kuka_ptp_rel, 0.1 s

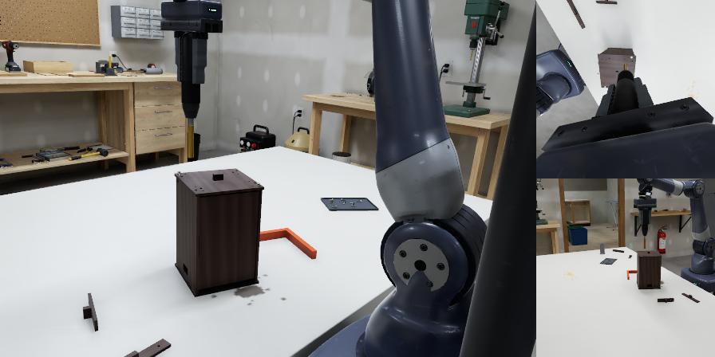R joints -7 24 51 0 105 -83, 508 55 380, 0 0 -100, 100 1 0, 33. Torso joints 405. Base. Camera -129 530 436, 65 -70 -29, -72 -69 6

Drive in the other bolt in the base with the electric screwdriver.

PTP_REL {A1 -0.44, A2 1.25, A3 -1.28, A4 0.00, A5 0.03, A6 0.44}
GRIP(0.3)
